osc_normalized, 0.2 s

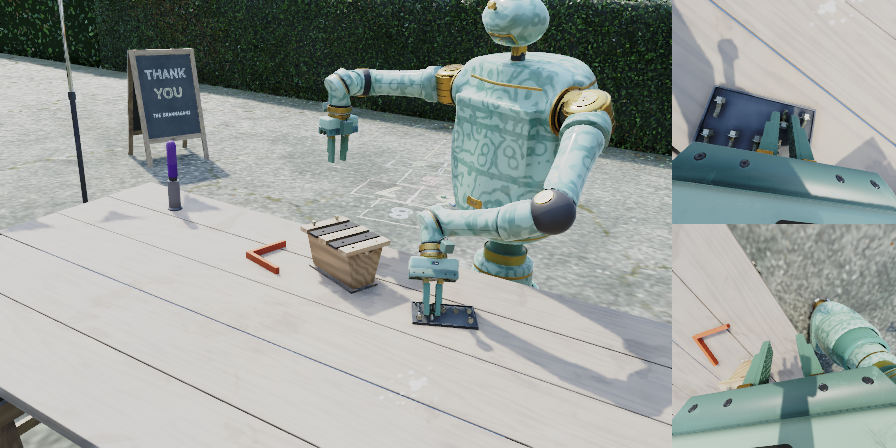R 418 -309 236, 0 0 -100, -99 -17 0, 34. L 460 233 20, 33 52 -79, 84 -54 0, 14. Base. Camera 1235 1123 692, -46 -80 -38, -87 48 4

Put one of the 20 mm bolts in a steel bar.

[0.000, 0.000, 0.000, 0.000, 0.000, 0.000, 0.39, -0.004, 0.000, 0.010, 0.000, 0.000, 0.000, 1.00, 0.000, 0.000, 0.000]
